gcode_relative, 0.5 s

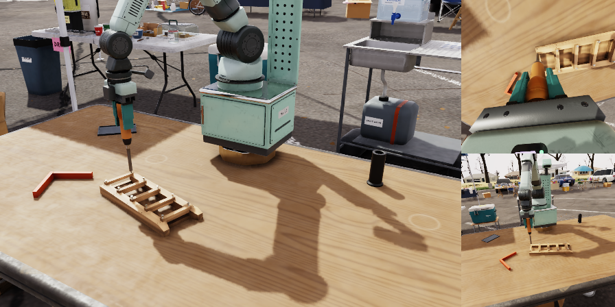R 374 -197 193, 0 1 -100, 27 96 1, 34. Camera 1232 675 616, -78 -47 -40, -52 86 0

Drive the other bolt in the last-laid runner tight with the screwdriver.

G91 G1 X2.7 Y1.0 Z-1.6 A0.0 B0.0 C0.0 S0.0
